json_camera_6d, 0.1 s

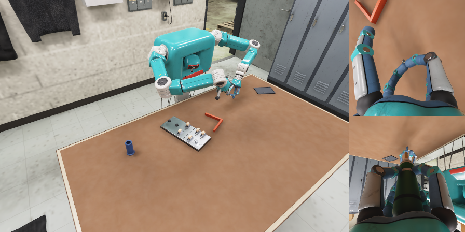R 315 -170 1202, 41 14 90, -38 -87 30, 28, tips 0 -21 122, 22 0 122, 0 20 123, -19 0 122. L 416 -149 1442, -36 92 14, -77 -38 52, 0, tips 0 5 110, 75 0 122, 0 -6 111, -75 0 122. Base. Camera 895, 0 -76 -65
{"right": {"position": [0.315, -0.170, 1.202], "rotation": [-0.828, 0.470, 0.306, -0.383, -0.872, 0.304], "gripper": 0.028, "thumb": [0.000, -0.021, 0.122], "index": [0.022, 0.000, 0.122], "middle": [0.000, 0.020, 0.123], "ring": [-0.019, 0.000, 0.122]}, "left": {"position": [0.416, -0.149, 1.442], "rotation": [-0.529, -0.073, -0.845, -0.770, -0.376, 0.515], "gripper": 0.000, "thumb": [0.000, 0.005, 0.110], "index": [0.075, 0.000, 0.122], "middle": [0.000, -0.006, 0.111], "ring": [-0.075, 0.000, 0.122]}, "base": [0.000, 0.000, 0.000]}

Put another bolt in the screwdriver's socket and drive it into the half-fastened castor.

{"right": {"position": [0.326, -0.176, 1.209], "rotation": [-0.812, 0.474, 0.341, -0.396, -0.876, 0.275], "gripper": 0.013, "thumb": [0.000, 0.009, 0.102], "index": [-0.021, -0.003, 0.084], "middle": [0.001, -0.023, 0.085], "ring": [0.022, -0.003, 0.084]}, "left": {"position": [0.426, -0.152, 1.443], "rotation": [-0.600, -0.147, -0.786, -0.707, -0.362, 0.607], "gripper": 0.000, "thumb": [0.000, 0.000, 0.107], "index": [0.075, 0.000, 0.122], "middle": [0.000, 0.002, 0.104], "ring": [-0.075, 0.000, 0.122]}, "base": [0.000, 0.000, 0.000]}
